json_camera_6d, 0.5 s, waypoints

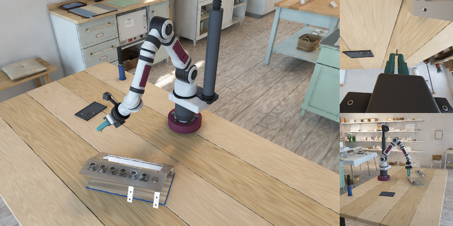R -288 62 1122, -65 41 64, -52 37 -77, 6. Camera 850, 0 -81 -59
{"arm": {"position": [-0.288, 0.062, 1.122], "rotation": [0.554, 0.832, 0.026, -0.524, 0.373, -0.766], "gripper": 0.006}}

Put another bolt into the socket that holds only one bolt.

{"arm": {"position": [-0.230, 0.138, 0.986], "rotation": [0.322, 0.904, 0.281, -0.411, 0.401, -0.819], "gripper": 0.005}}
